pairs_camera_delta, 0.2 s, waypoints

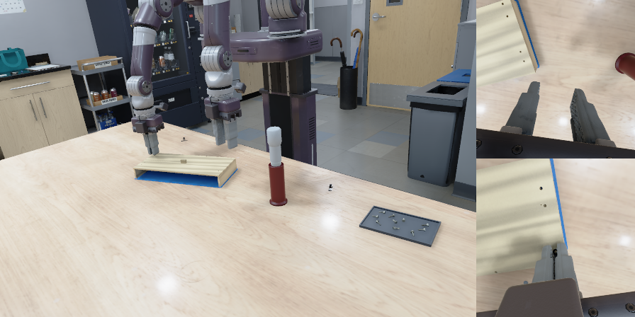R -294 -29 1246, 11 91 39, -92 -6 39, 6. L -32 -46 990, 10 92 39, 67 23 -71, 40. Base. Camera 487, -10 -92 -39

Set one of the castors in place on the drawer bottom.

R: position x=+0 y=+3 z=+0 grip=-2 | L: position x=+0 y=+0 z=+0 | base forward=+0 left=+0 turn_left=+0.0
